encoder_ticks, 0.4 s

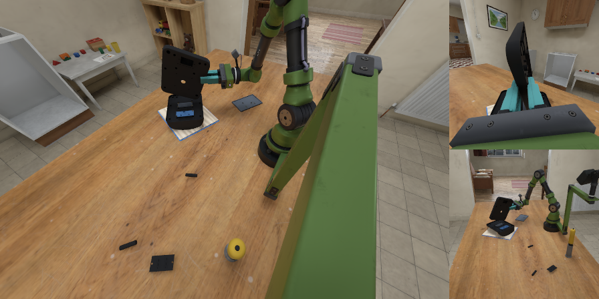R joints 36 26 -5 134 68 107 -28, 398 -56 203, 79 61 1, 59 -77 24, 19. Camera 16 436 537, 29 -51 -81, -87 -49 0
2453,2347,1994,3570,2827,3266,1734,19

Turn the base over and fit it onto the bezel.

2439,2345,1979,3573,2827,3278,1918,0
